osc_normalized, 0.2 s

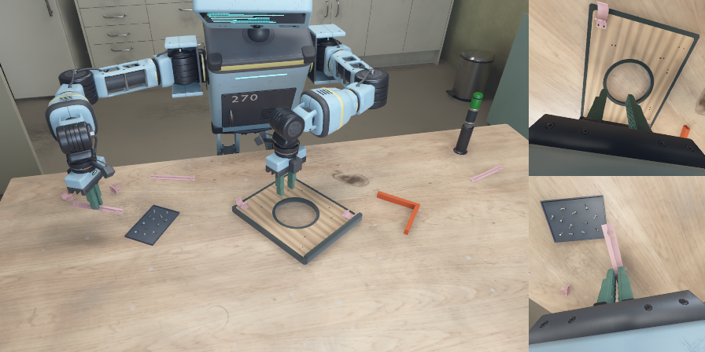R 512 -518 131, 1 0 -100, 91 -41 1, 6. L 543 2 130, 1 0 -100, -55 84 0, 33. Base. Camera 1452 -216 876, -79 14 -60, 18 98 -1

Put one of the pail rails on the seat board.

[0.000, 0.000, 0.000, 0.000, 0.000, 0.000, 0.91, 0.000, 0.000, 0.000, 0.000, 0.000, 0.000, 0.40, 0.120, 0.208, 0.000]
